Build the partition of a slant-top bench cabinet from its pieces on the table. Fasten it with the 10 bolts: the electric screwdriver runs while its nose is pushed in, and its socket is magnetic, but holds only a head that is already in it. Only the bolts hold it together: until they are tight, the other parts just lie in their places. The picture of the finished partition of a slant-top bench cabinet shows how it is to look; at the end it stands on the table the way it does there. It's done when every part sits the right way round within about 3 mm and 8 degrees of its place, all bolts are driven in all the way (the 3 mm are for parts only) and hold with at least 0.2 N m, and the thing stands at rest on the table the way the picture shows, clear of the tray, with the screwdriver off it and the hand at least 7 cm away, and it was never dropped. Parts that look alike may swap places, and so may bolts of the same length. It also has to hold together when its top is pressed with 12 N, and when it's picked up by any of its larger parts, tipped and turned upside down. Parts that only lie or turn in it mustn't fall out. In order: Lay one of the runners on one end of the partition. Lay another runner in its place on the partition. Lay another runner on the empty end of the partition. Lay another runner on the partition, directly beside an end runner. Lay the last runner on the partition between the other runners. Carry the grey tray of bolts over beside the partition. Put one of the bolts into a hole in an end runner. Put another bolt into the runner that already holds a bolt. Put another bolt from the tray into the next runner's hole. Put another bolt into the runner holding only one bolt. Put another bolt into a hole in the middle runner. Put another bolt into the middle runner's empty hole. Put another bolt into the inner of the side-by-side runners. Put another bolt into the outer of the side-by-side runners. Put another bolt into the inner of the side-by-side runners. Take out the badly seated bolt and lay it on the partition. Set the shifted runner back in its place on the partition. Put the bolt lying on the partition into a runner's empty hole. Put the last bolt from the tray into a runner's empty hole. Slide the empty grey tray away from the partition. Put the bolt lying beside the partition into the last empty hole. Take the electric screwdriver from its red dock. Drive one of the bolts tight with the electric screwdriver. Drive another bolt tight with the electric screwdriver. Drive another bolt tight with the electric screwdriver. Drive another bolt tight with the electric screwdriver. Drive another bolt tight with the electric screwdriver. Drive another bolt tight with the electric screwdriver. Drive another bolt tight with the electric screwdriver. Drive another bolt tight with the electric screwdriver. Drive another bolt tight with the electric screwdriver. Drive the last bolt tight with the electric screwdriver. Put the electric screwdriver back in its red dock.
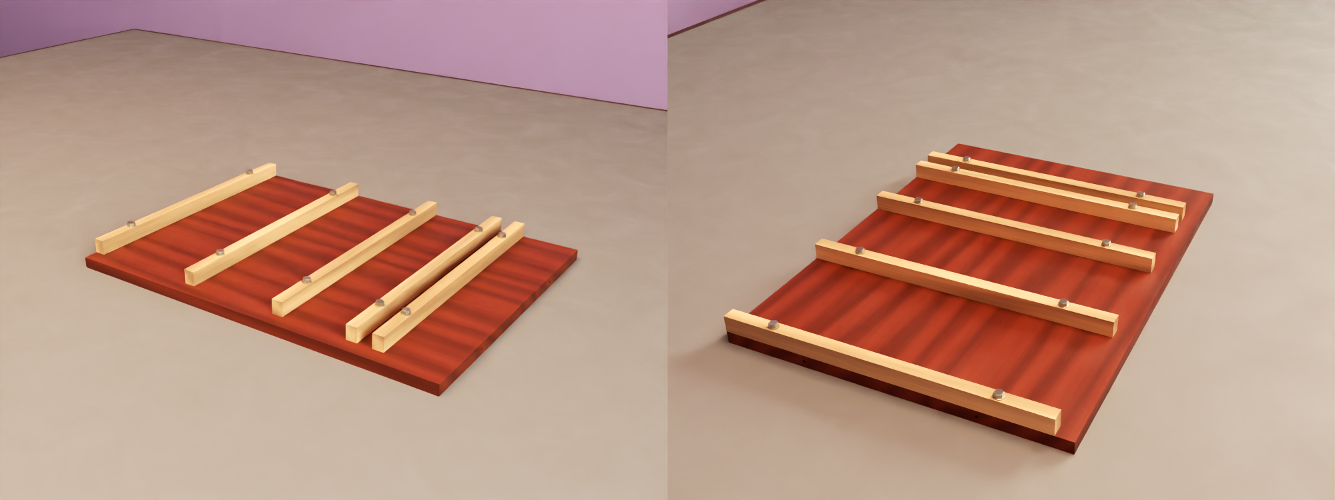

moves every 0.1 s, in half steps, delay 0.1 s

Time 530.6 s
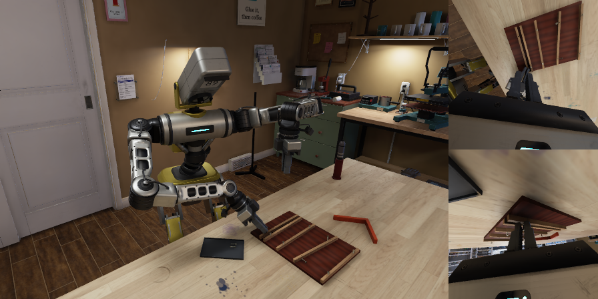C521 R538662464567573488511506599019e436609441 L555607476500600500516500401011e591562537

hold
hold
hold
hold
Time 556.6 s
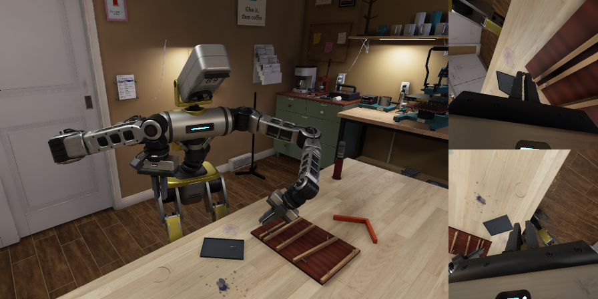C521 R452607430500600500402500520011e384572442 L536654467437575519571566476006e587591522

L580492534562432480500
L580492534562434480500
L578492533562434480500
L576494532563434478500
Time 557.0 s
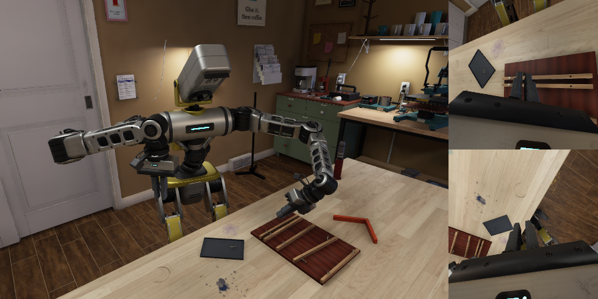C521 R452607430500600500402500520011e384572442 L553652474436574521574551544006e591587529

L574496531560434479500
L566502526554442482500
L553510521546454485500e499492497
L533520514531470490500
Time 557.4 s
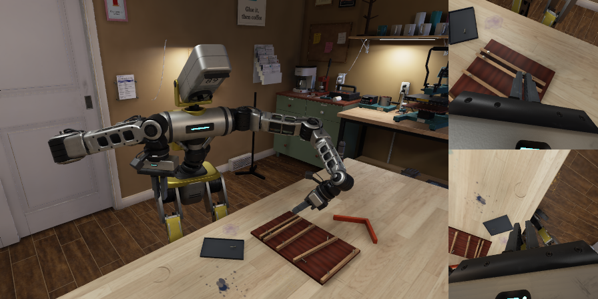C521 R452607431500600500402500520011e384572442 L569652480436573524547513587006e592585533

L520524509517482494500
L510524506
L502518504501498498500
L499510502
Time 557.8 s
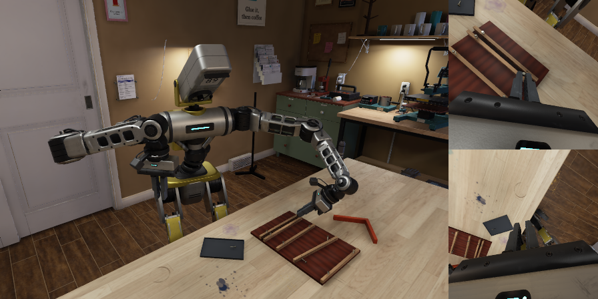C521 R452607430500600500402500520011e384572442 L573657482436573525536500593006e592585532

hold
L500500500
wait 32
L500502500
L497506501
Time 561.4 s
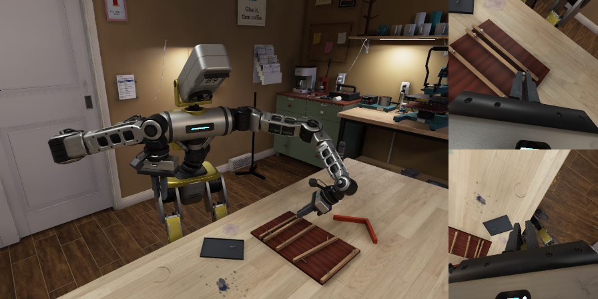C521 R452607430500600500402500520011e384572442 L573657482436573524536500593006e591586532

L496508502
L496510502
L499512502
L500512500
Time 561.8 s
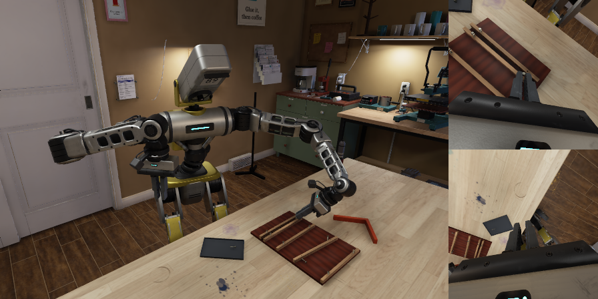C521 R452607430500600500402500520011e384572442 L572659483436573525536500593006e591586532

L501510498
L499508497
L498510499
hold
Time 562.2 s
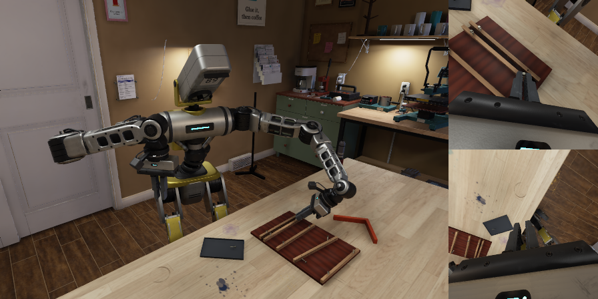C521 R452607431500600500402500520011e384572442 L572660482436573525536500593006e591587531

hold
hold
hold
hold
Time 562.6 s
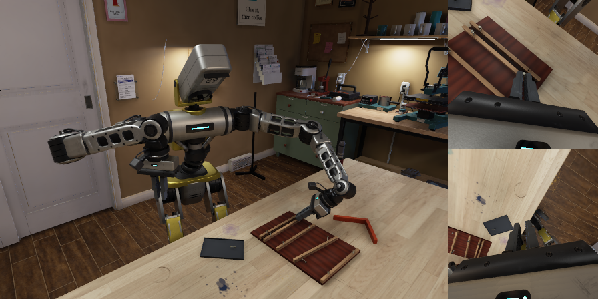C521 R452607431500600500402500520011e384572442 L572660482436573525536501593006e591588531

hold
hold
L500504500
L500500500
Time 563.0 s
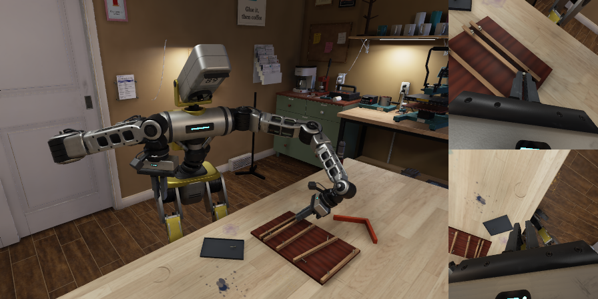C521 R452607431500600500402500520011e384572442 L572660482436573525536500593006e591588531

hold
hold
L502502501
L502504501
L502506501
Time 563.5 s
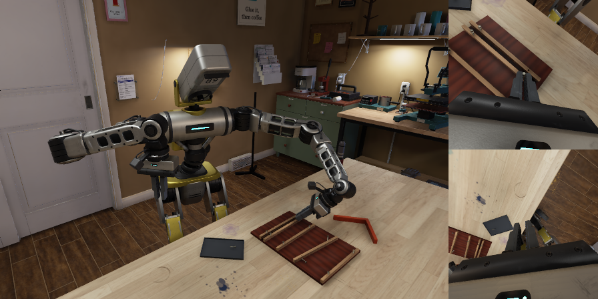C521 R452607430500600500402500520011e384572442 L572660482436573524536501593006e591587531

L502508501
hold
hold
hold
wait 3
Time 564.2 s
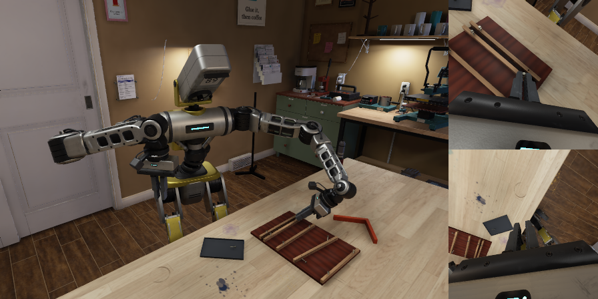C521 R452607431500600500402500520011e384572442 L572660482436572525536501593006e591588531

L501502503
L501498503
hold
hold
L499502497
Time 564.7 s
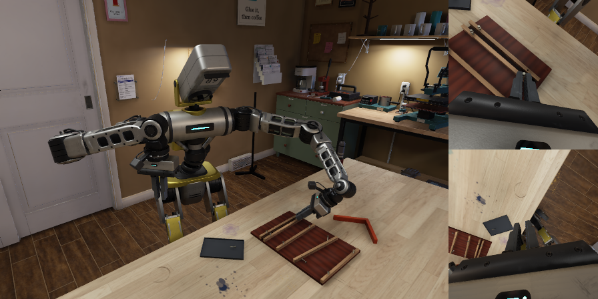C521 R452607430500600500402500520011e384572442 L572660483436573524536500593006e591587531

L499506497
L500508500
L500510500
hold
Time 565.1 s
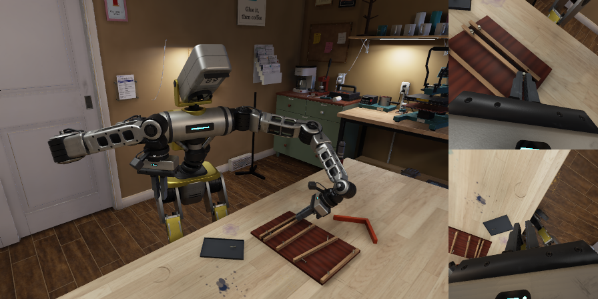C521 R452607431500600500402500520011e384572442 L572660482436573525536500593006e591588531

hold
hold
hold
hold
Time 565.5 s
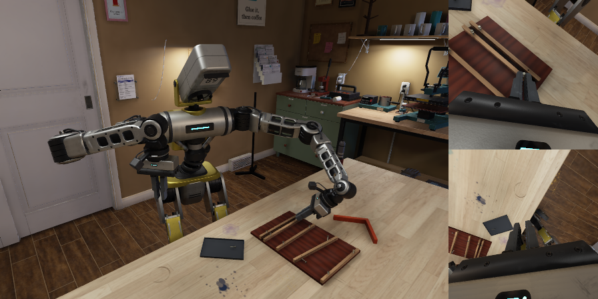C521 R452607431500600500402500520011e384572442 L572660482436572525536501593006e591588531

L500506500
L500502500
L502498501
L502496501
L500498500
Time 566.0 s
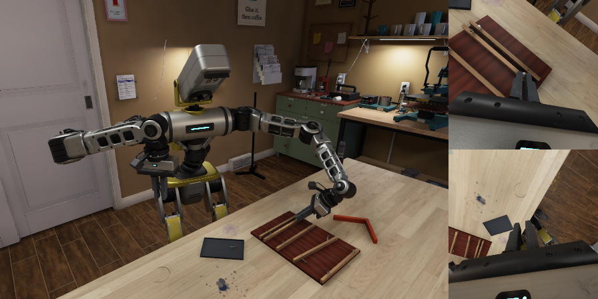C521 R452607430500600500402500520011e384572442 L572660482436573524536500593006e591587531

L498502499
L498506499
L500508500
L500508500
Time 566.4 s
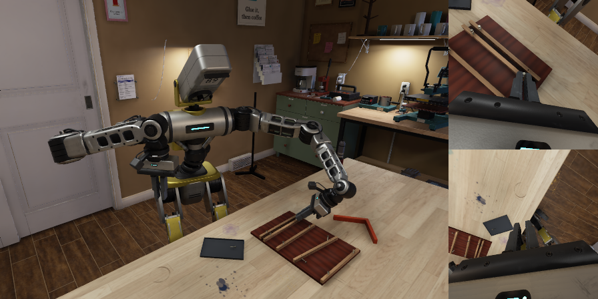C521 R452607430500600500402500520011e384572442 L572660482436573525536500593006e591587531

hold
hold
hold
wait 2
L500506500
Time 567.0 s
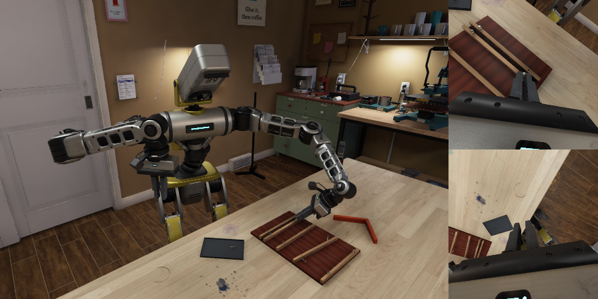C521 R452607431500600500402500520011e384572442 L572661482436573525536500593006e591588531

L500500500
L500498500
hold
hold
L501502498
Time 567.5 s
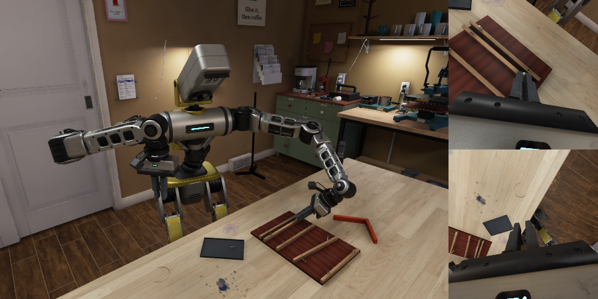C521 R452607430500600500402500520011e384572442 L572660482436573524536500593006e591587531

L501504498
L500506500
L502508501
hold
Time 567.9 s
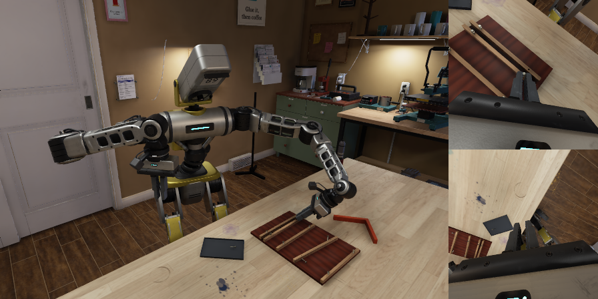C521 R452607431500600500402500520011e384572442 L572661482436573525536501593006e591588530

hold
hold
hold
hold
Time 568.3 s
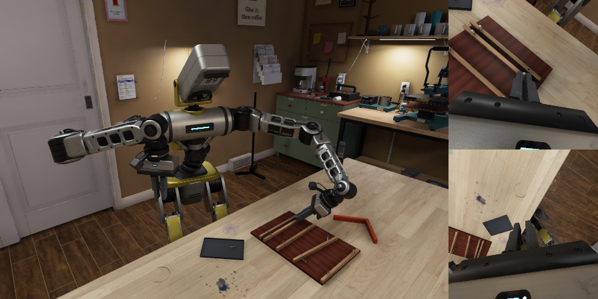C521 R452607431500600500402500520011e384572442 L572661482436572525536501593006e591588530

hold
hold
hold
L502504501
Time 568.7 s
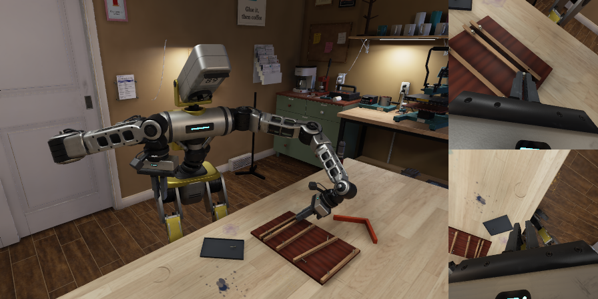C521 R452607431500600500402500520011e384572442 L572661482436572525536501593006e591588530

L500500500
L500494500
L499486502498502499500
L499482502
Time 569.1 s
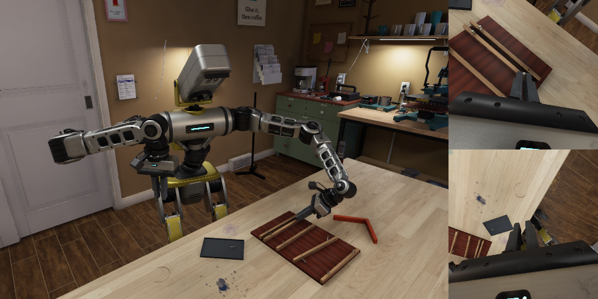C521 R452607430500600500402500520011e384572442 L572660482436573525536500593006e591587531

L500486500497504501500
L500492500
hold
hold
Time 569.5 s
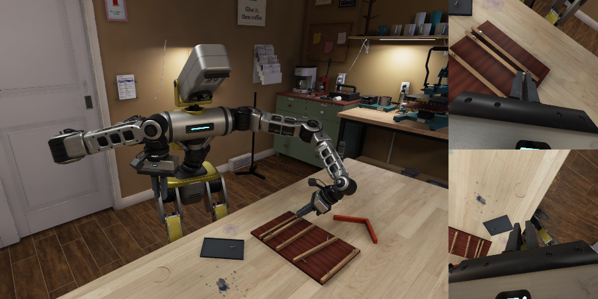C521 R452607430500600500402500520011e384572442 L572657482437573525538502592006e592586532

hold
hold
hold
hold
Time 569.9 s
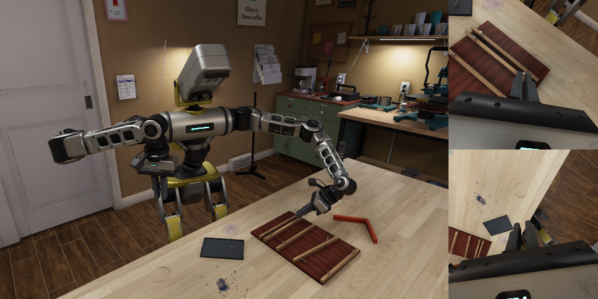C521 R452607430500600500402500520011e384572442 L572657482437573525538502592006e592586532

hold
hold
hold
hold
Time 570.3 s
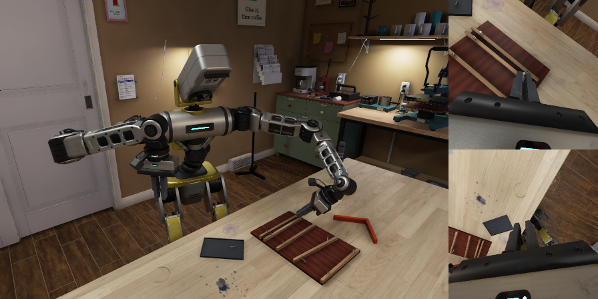C521 R452607430500600500402500520011e384572442 L572657482437573525538502592006e592586532

hold
hold
hold
hold
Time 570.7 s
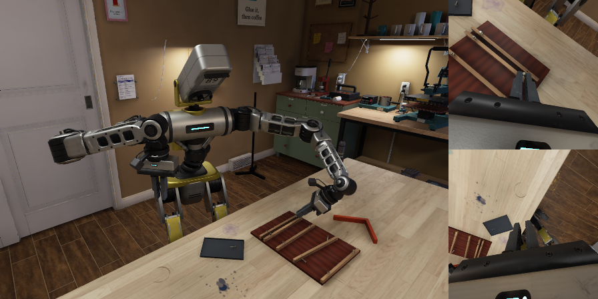C521 R452607430500600500402500520011e384572442 L572657482437573525538502592006e592586532

hold
hold
hold
hold
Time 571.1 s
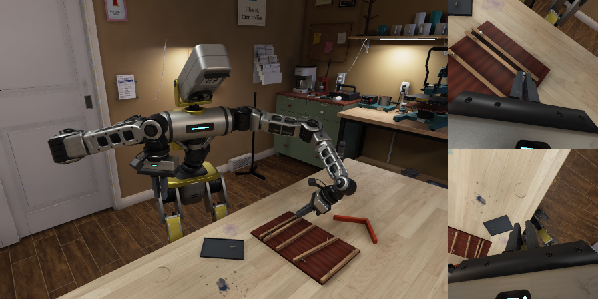C521 R452607430500600500402500520011e384572442 L572657482437573525538502592006e592586532

hold
hold
hold
hold
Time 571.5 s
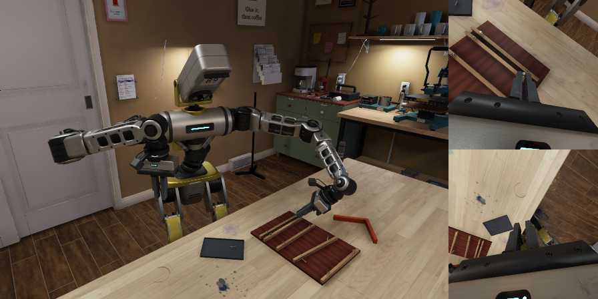C521 R452607430500600500402500520011e384572442 L572657482437573525538502592006e592586532

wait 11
L500502500497500501500
L500506500495500501500
L500510500494500503500
L501512498494500503500
L501512498495500501500
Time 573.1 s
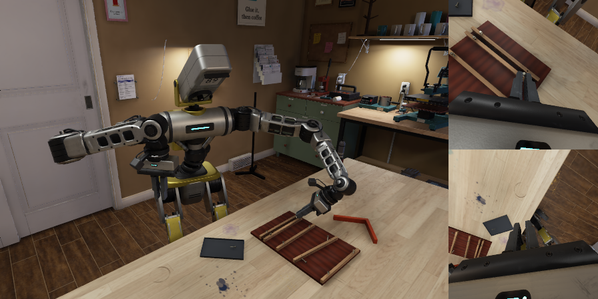C521 R452607430500600500402500520011e384572442 L572659482436573522538506592006e592587533

L500512500
L500510500497500501500
L500506500
L500506500
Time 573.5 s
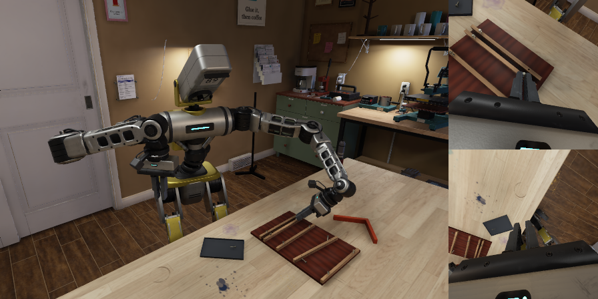C521 R452607430500600500402500520011e384572442 L572660482435573520538509592006e592588533

hold
hold
hold
hold
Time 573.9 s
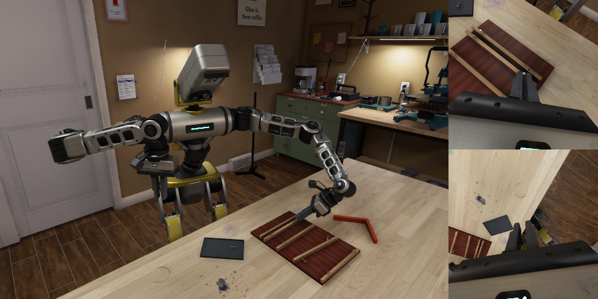C521 R452607430500600500402500520011e384572442 L572661482435573520538509592006e592588533

hold
hold
hold
L497500501
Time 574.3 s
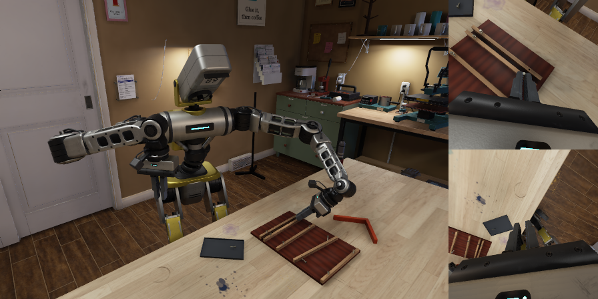C521 R452607431500600500402500520011e384572442 L572661482435573520538509592006e592588533

L497496501
hold
hold
L500502500
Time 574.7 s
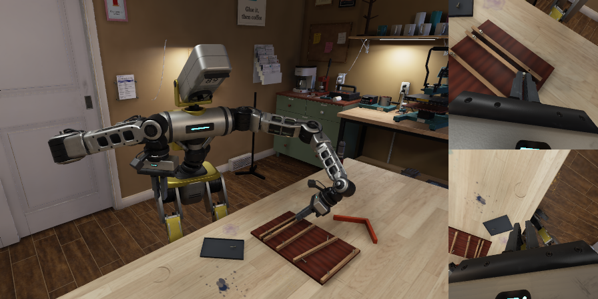C521 R452607430500600500402500520011e384572442 L572660482435573520538509592006e592588534

L499504502
L499506502
L500506500
hold
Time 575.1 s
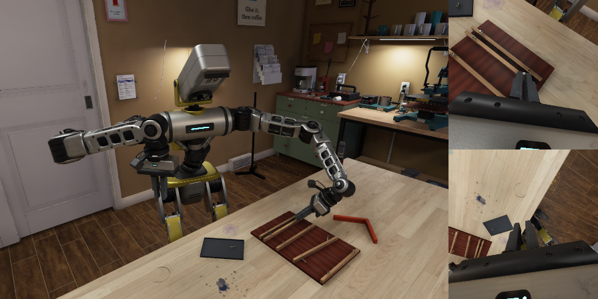C521 R452607430500600500402500520011e384572442 L572660482435573520538509592006e592588534

hold
hold
hold
hold
